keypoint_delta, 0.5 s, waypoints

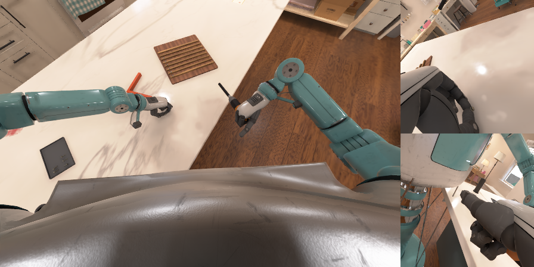R 147 456 207, -14 94 -30, -90 -25 -36, 0, tips 67 94 79, 22 38 61, 5 35 57. L -167 554 325, 6 100 5, -81 7 -59, 0, tips 17 -39 105, 19 -53 107, 7 -44 68. Base. Head -4 68. Camera 549, 0 93 38, 100 0 0

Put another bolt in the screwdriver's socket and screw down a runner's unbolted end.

R500499500500501501500501501t497502500i500502498m500504498 L500491499499499499499499499t500498499i500503499m500500499 B500500500
